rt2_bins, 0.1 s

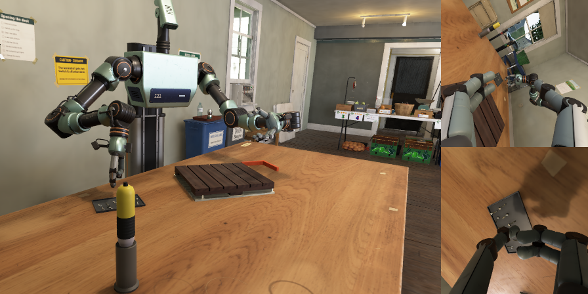R 444 -441 823, 27 -27 -93, -77 52 -37, 0, tips 0 0 145, 12 11 109, -12 11 108. L 631 22 1007, -4 -100 -4, -49 -2 87, 65, tips 0 42 145, 12 -40 147, -12 -41 146. Base. Camera 1370 -869 1168, -70 68 -21, 69 72 5

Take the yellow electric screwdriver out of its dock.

0 128 128 128 128 128 128 180 128 108 131 128 144 143 128 144 143 128 128 128 128 128 128 122 128 128 128 128 128 128 128 128 128 128 128 128
